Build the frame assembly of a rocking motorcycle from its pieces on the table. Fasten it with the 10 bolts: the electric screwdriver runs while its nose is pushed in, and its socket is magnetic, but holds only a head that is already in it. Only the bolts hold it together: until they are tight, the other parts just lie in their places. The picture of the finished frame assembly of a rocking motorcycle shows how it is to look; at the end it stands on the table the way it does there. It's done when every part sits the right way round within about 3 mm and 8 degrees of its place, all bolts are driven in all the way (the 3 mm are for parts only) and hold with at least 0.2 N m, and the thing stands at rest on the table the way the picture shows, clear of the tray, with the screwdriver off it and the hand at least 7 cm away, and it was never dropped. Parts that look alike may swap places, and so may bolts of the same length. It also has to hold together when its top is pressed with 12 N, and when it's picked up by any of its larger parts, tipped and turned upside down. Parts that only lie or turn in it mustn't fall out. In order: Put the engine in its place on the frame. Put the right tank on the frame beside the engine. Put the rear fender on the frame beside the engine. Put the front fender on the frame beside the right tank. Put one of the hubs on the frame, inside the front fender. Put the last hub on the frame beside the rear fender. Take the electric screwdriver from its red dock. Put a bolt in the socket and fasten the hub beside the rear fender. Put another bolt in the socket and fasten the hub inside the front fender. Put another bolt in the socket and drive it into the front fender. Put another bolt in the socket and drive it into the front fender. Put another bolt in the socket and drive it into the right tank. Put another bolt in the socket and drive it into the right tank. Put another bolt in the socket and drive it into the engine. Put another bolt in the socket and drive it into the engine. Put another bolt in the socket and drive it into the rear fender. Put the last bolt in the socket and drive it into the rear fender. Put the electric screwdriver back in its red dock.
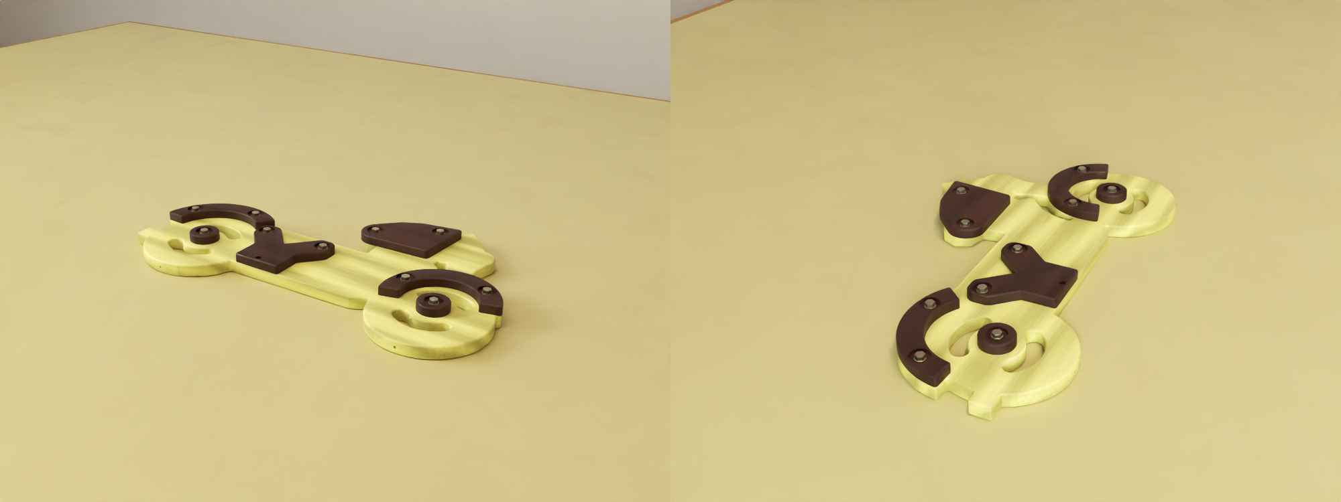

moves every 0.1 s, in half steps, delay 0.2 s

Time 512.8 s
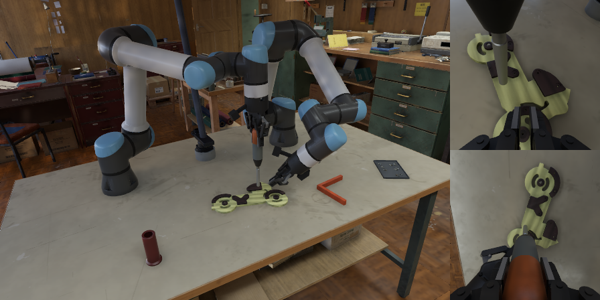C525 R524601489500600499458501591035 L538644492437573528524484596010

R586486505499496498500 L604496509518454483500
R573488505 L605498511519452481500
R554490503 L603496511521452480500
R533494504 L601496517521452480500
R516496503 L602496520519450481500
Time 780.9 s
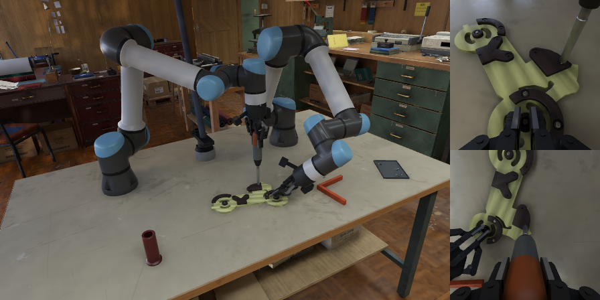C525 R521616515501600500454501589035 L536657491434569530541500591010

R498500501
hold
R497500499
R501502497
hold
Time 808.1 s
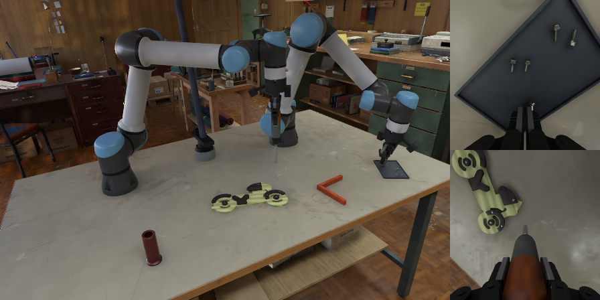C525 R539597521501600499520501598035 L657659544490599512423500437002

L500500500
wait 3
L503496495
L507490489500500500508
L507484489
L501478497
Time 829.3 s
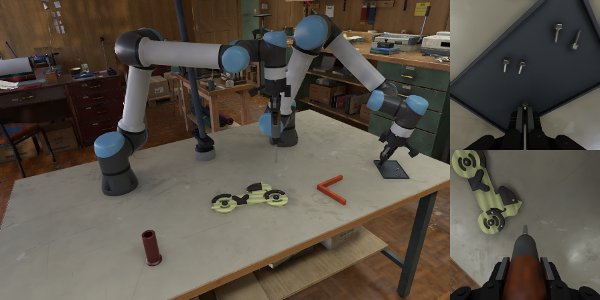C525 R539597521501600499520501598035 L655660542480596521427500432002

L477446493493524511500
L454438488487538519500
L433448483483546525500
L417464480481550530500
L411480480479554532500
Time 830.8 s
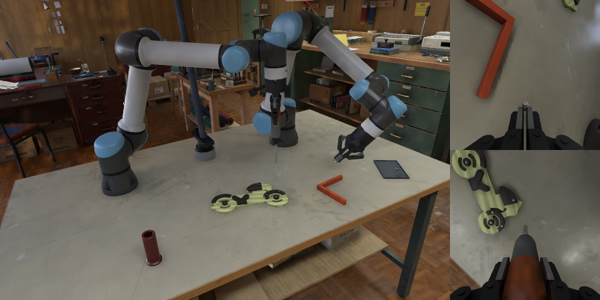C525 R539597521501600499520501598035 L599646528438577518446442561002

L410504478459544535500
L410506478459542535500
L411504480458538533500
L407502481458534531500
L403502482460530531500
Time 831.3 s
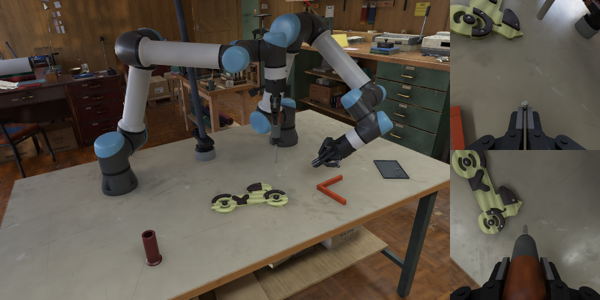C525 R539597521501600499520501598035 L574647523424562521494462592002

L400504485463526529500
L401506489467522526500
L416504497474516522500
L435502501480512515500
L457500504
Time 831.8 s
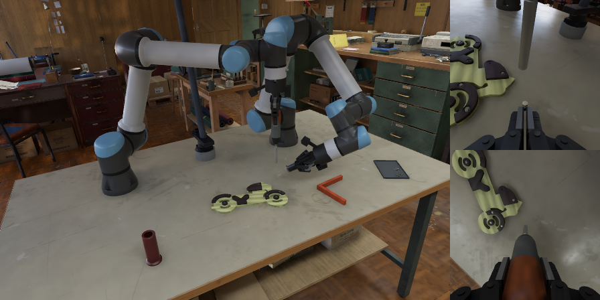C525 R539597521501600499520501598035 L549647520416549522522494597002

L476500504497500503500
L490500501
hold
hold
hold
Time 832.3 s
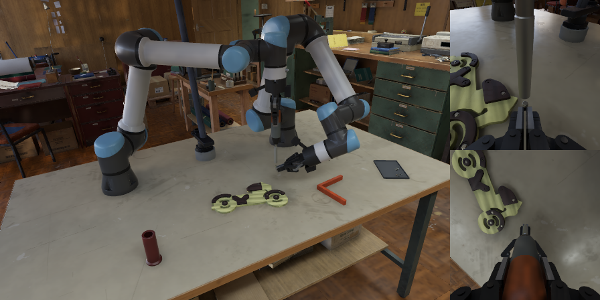C525 R539597521501600499520501598035 L543647520414547522525500597002

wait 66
R500502500
R500506500
R500510500500502500500
R501508502
R501506502 L500498500
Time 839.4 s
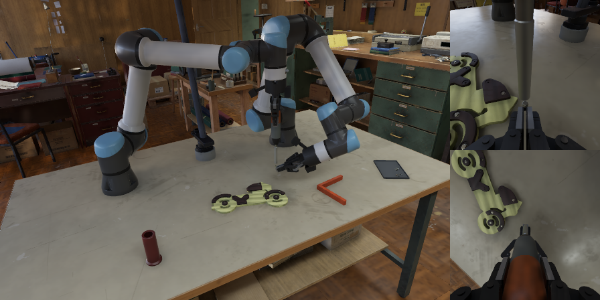C525 R539598521501600499520501598035 L543647520414547522525500597002

R500504500500504500500
R500504500500514500500
R500502500500522500500
R500498500500528500500
R502498499500532500500
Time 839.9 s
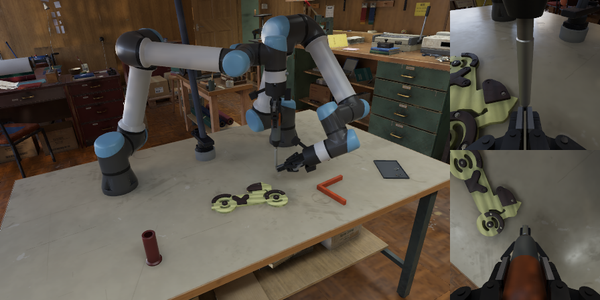C525 R539600521500600499527501596035 L543647520414547522525500597002

R502498499500532500500
R500498500500526500500
R498498501500504500500
R500500500500482500500
R500500500500472500500
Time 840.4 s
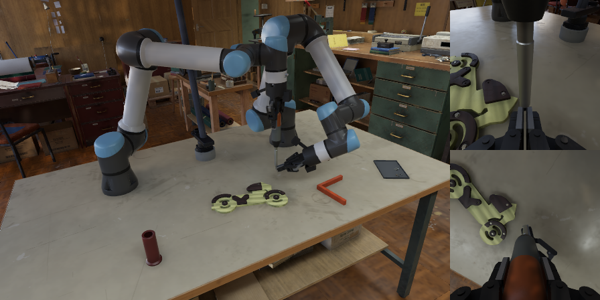C525 R539600521500600499550501586035 L543647520414547522525500597002

R500498500500474500500
R500498500500490500500
R500498500500504500500
R500498500500506500500
hold
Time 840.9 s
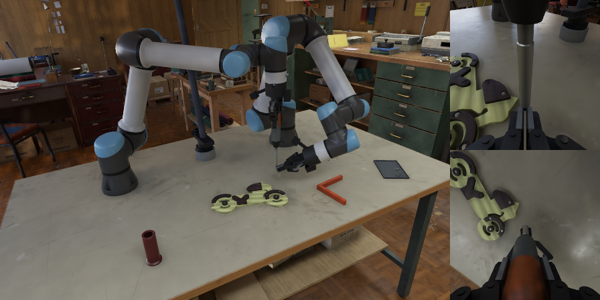C525 R539601521500600499536501593035 L543647520414547522525500597002

hold
hold
hold
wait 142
L500502500500500500505
L500502500500500500504
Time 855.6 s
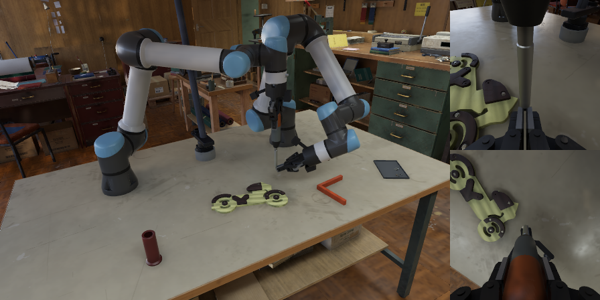C525 R539601521500600499538501593035 L543647520414547522525500597002

hold
hold
hold
hold
hold
R490500501 L508500497
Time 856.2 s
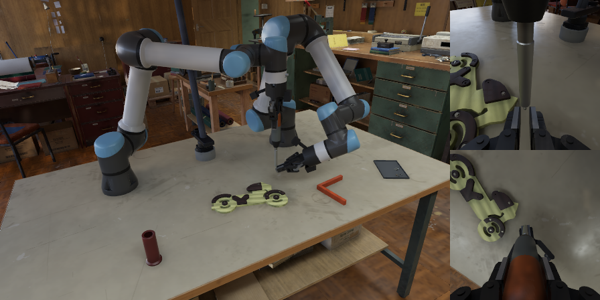C525 R539601521500600499538501593035 L543647520414547522525500597010

R473500503 L521500495
R453506493 L516504478498504494500
R432516473 L494510451495510487500
R419526456 L468514437493514479500
R416528451 L450516434491516473500
R424528456 L444518441491516473500
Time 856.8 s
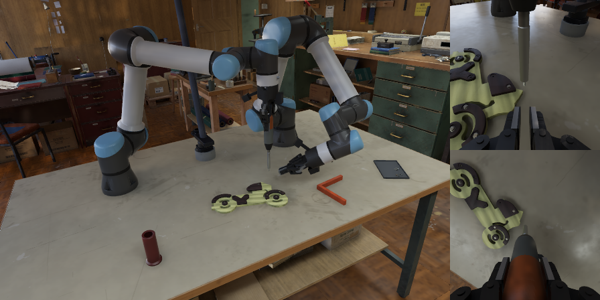C525 R530603519501600499538500593035 L545648515417551524528500596010

R437528462 L446522447492514475500
R459526474 L459526461492510484500
R481520487 L478528480495504491500
R494510496 L494524496
L500518500
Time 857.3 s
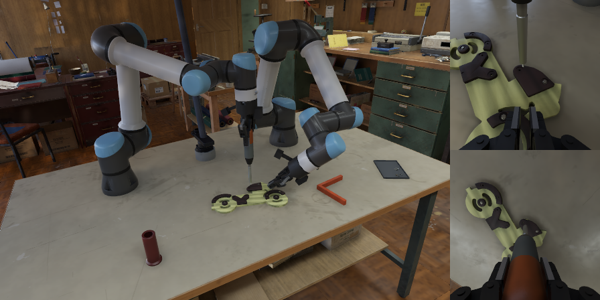C525 R511612508501600500538500593035 L531655500434569530542500591010

L500510500
hold
R500498500
hold
hold
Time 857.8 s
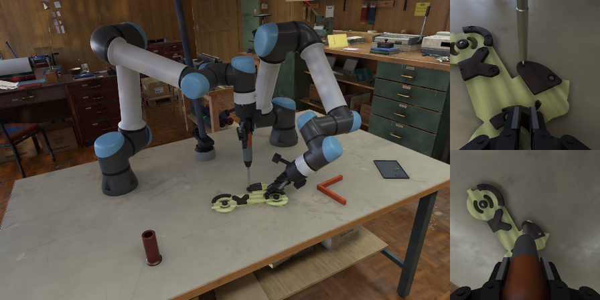C525 R511613508500600499538501593035 L531657499434569530541500591010

hold
hold
hold
hold
hold
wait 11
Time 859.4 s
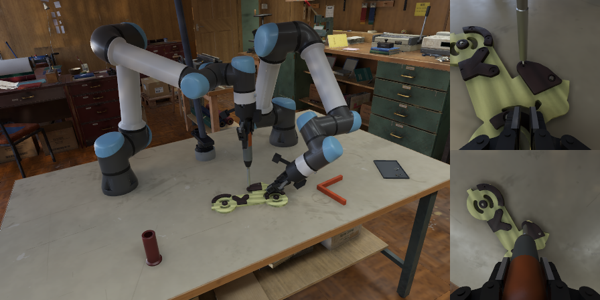C525 R511613508500600499538501593035 L531657499434569530541500591010

hold
hold
hold
hold
hold
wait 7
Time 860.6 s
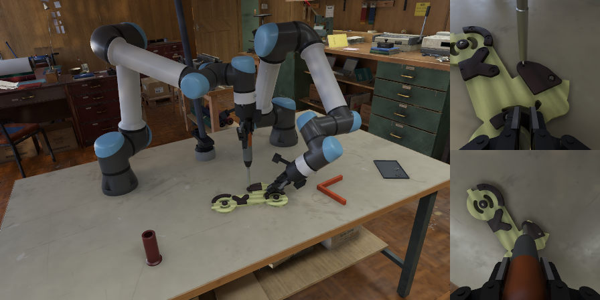C525 R511613508500600499538501593035 L531657499434569530541500591010

hold
hold
hold
hold
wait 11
R500500500
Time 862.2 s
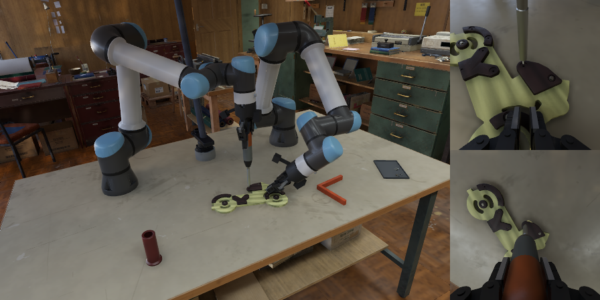C525 R511613508500600499538501593035 L531657499434569530541500591010

R500504500
R500508500
R500510500
R500508500
hold
hold
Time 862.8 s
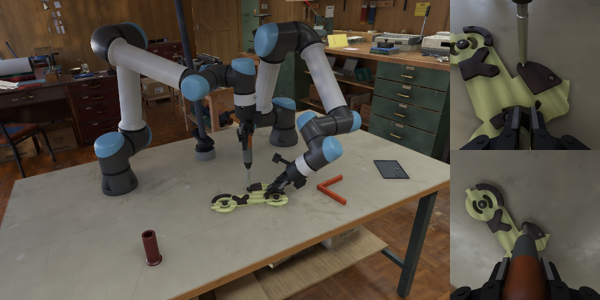C525 R511615508500600499538501593035 L531657499434569530541500591010

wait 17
R500500500
R500502500
R502502499
R501502497
R502502499
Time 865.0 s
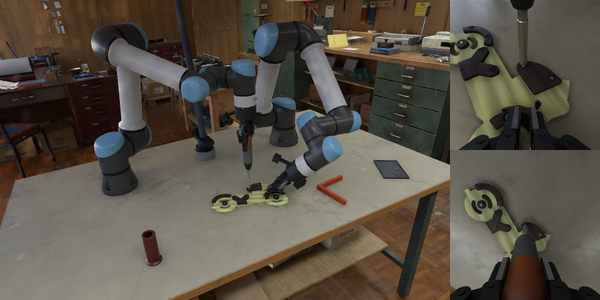C525 R511616508500600499538501593035 L531657499434569530541500591010

R501500502
hold
R499500503
R498502501
R497502499
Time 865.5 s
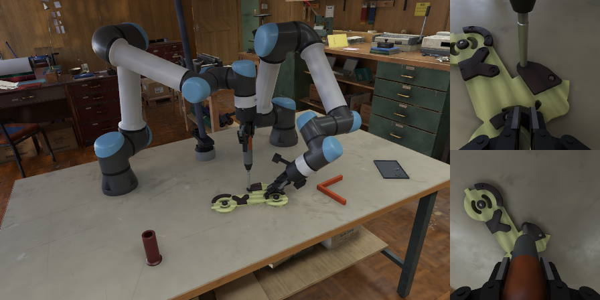C525 R511616508500600499538501593035 L531657499434569530541500591010

R499502496
R501502497
R502504499
R501508502
hold
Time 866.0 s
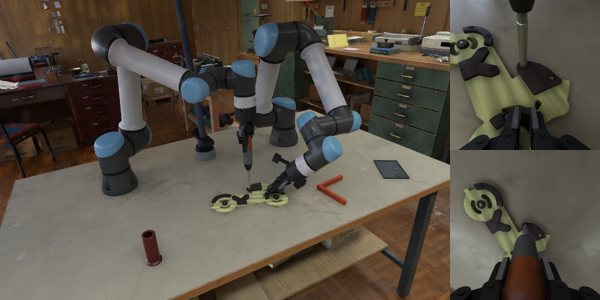C525 R511616508500600500538500593035 L531657499434569530541500591010

R500508500
hold
hold
hold
hold
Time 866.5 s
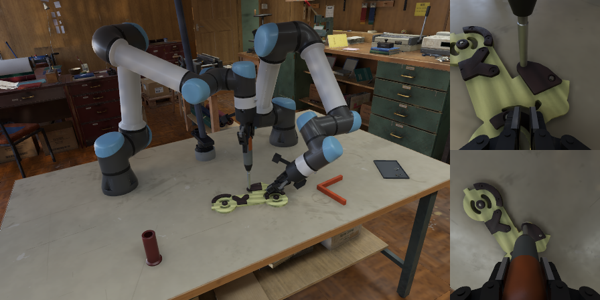C525 R511617508500600499538500593035 L531657499434569530541500591010

hold
hold
hold
R498506501
hold
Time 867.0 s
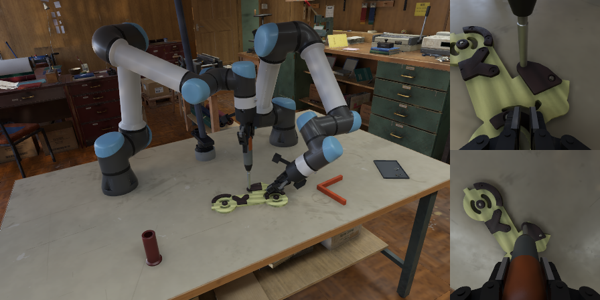C525 R511617508501600499538500593035 L531657499434569530541500591010

hold
R500506500
hold
hold
hold
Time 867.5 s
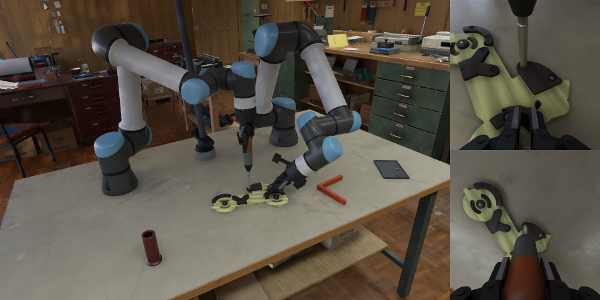C525 R511617508501600499538500593035 L531657499434569530541500591010

R498506501
hold
hold
R500506500
hold
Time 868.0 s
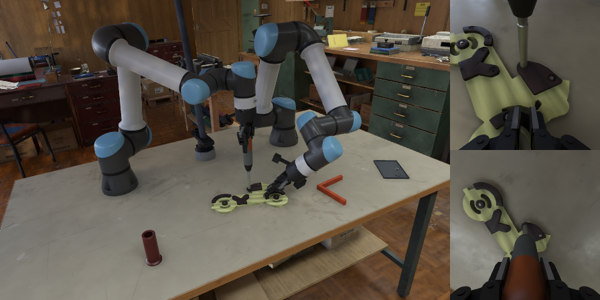C525 R511617508501600499538500593035 L531657499434569530541500591010

hold
R498506501
hold
hold
R500506500
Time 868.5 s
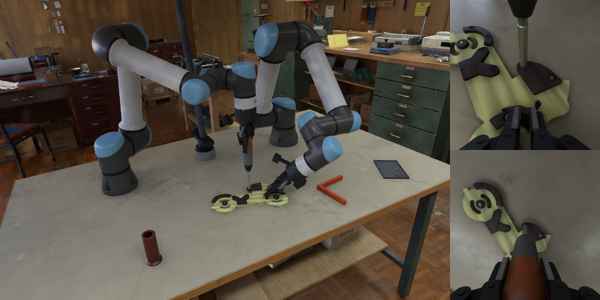C525 R511617508501600499538500593035 L531657499434569530541500591010

hold
hold
hold
R498506501
hold
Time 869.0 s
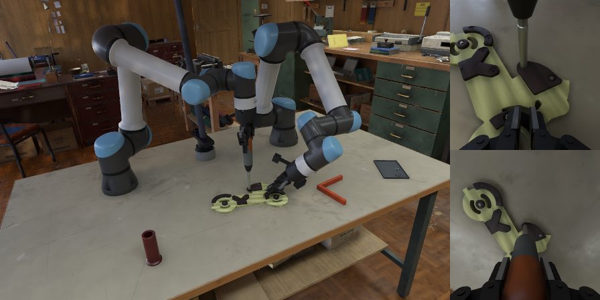C525 R511617508500600499538500593035 L531657499434569530541500591010

hold
R500506500
hold
hold
hold
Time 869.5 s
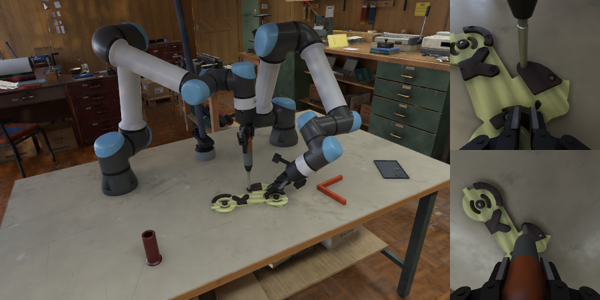C525 R511617508501600499538500593035 L531657499434569530541500591010

R498506501
hold
hold
R500506500
hold
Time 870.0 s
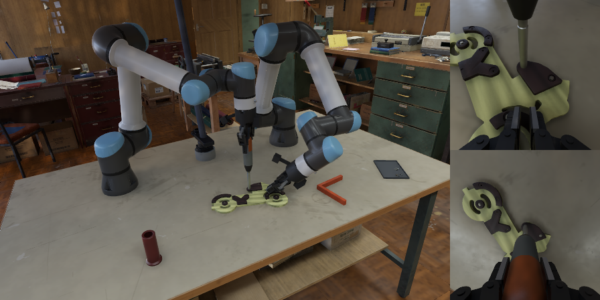C525 R511618508501600499538500593035 L531657499434569530541500591010

hold
hold
hold
hold
hold
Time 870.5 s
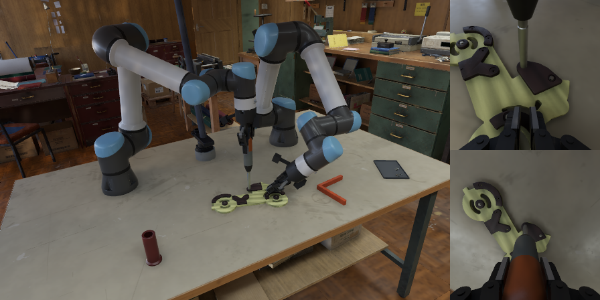C525 R511618508501600499538500593035 L531657499434569530541500591010

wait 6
R498500501
R498496501
R500496500
R500498500
hold
hold
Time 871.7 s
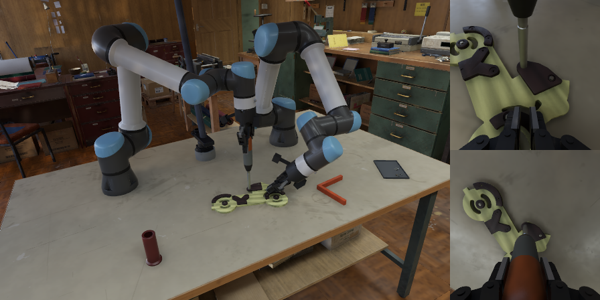C525 R511617508501600499538500593035 L531657499434569530541500591010

hold
hold
hold
hold
hold
hold
hold
hold
hold
hold
hold
hold
hold
hold
hold
hold
R500498500501500502500
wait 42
R498492501
R498484501
R500474500
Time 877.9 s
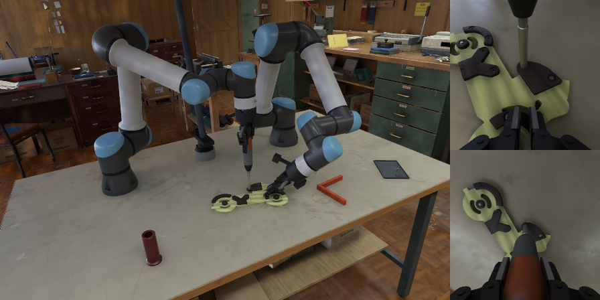C525 R511617508501600499538501593035 L531657499434569530541500591010

R503470501
R515460506500494500500 L499498503
R531448511500488500500 L501480502499502498500
R549442515500484500500 L520458504496504495500
R559448518500482500500 L551442508492506490500
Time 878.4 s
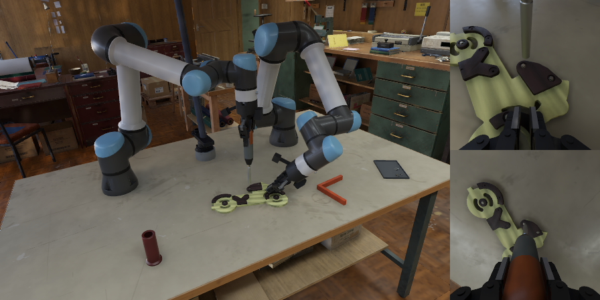C525 R514608509500600499534501594035 L531655500435569530542500591010

R558458521500482500500 L578448512490508489500
R550468517500486500500 L594466515489510487500
R538478512502492499500 L605482517489510485500
R525486506501496497500 L607490516488512483500
R514492504 L607496516485514482500
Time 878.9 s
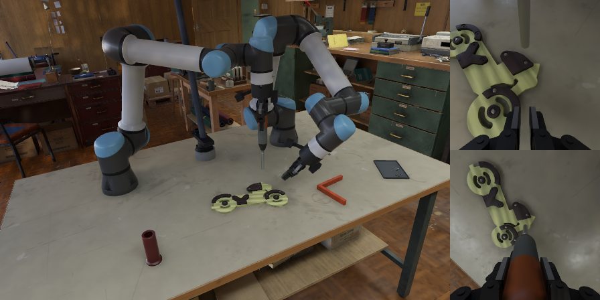C525 R527598513499600499521501598035 L549645502443578527547503588010

L610500518485514482500
L607504516485514480500
R500498500 L607502516485514480500
L606502515484514478500
L609502516484514478500
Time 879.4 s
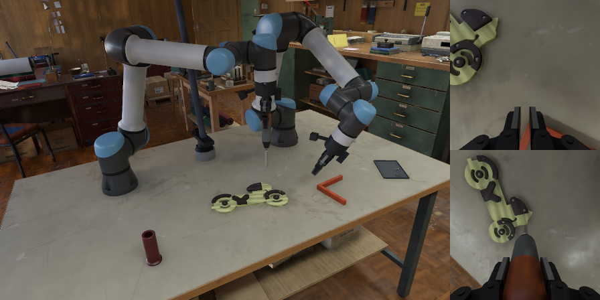C525 R529597514501600500520500598035 L581644507461590520559508580010

L608500514484514478500
L608502514484514478500
L607502516484514478500
L608502518484514478500
L609502516484514478500
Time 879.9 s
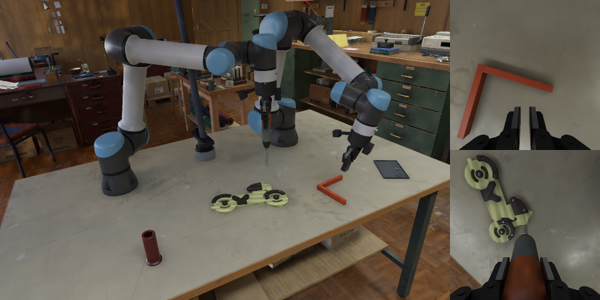C525 R529597514501600500520500598035 L610644511480597510570507571010

L608504514485514480500
L609504516485514482500
L607504516485512482500
L607508516487510481500
L609512516488510483500
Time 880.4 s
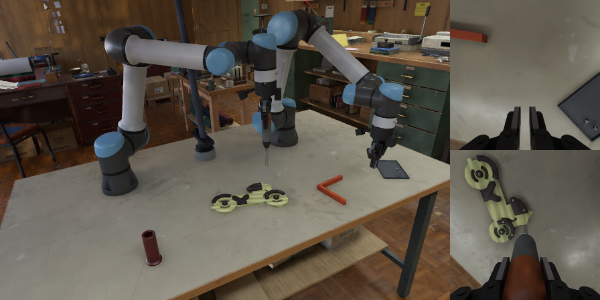C525 R529597514501600500520500598035 L639645515497600497579505561010

L596520514489510485500
L579526509489508487500
L555530507493506492500
L531528504496502495500
L513518500
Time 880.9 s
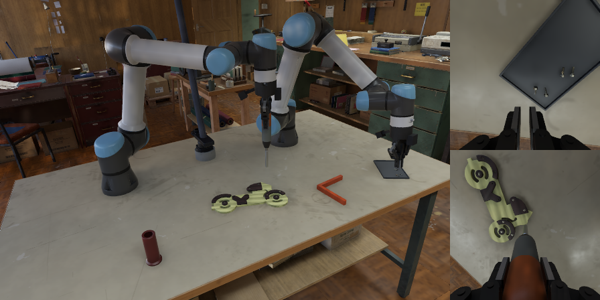C525 R529597514501600500520500598035 L661651518507599488584501554010

L503508501499500496500
hold
L500500500
hold
hold
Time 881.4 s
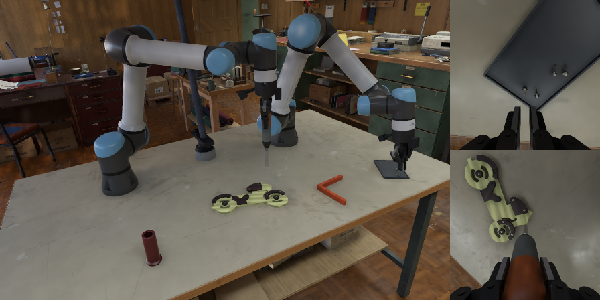C525 R529597514500600500520500598035 L663653518509599487584500554010

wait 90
L500500500500500500496
L500504500500506500500
L497510499500512500500
L496520499501520502500
L496526499501528502500
L497526499500524500500
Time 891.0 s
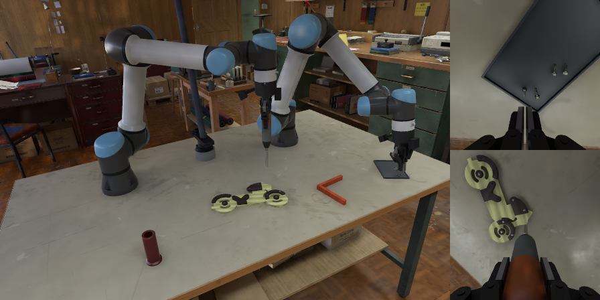C525 R529597514501600500520500598035 L663654518508599486586500551002

L498518501
L499510503
L498504507
L497502510
L495500510
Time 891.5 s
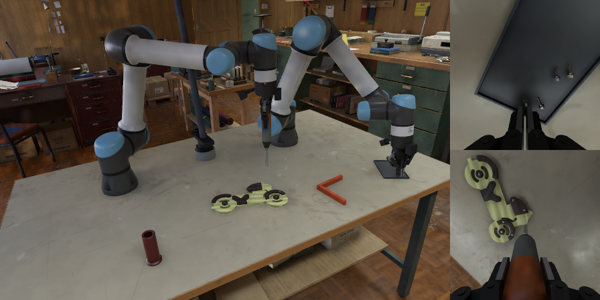C525 R529597514501600500520500598035 L662659518506599486593500537002

L495500510
L495500510
L495500510
L495498510
L495500510
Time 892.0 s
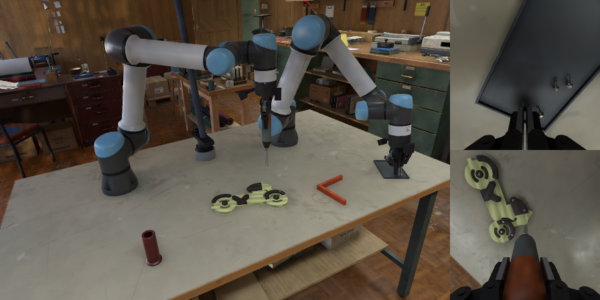C525 R529597514501600500520500598035 L661660521506599485593500537002

L497500510
L497500510
L497498510
L495500510
L495500510
